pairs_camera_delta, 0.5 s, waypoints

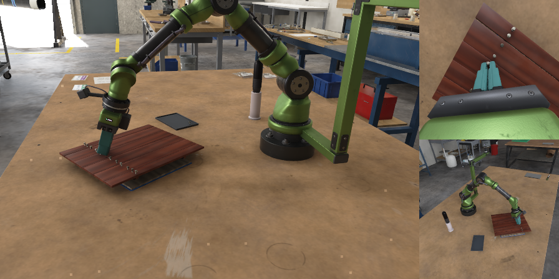R -288 26 951, -33 87 36, -4 -40 92, 6. Camera 459, 2 -92 -40

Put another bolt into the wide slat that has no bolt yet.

position x=+2 y=+2 z=+0 rotation rx=+0.1 ry=+0.3 rz=-0.6 grip=+15
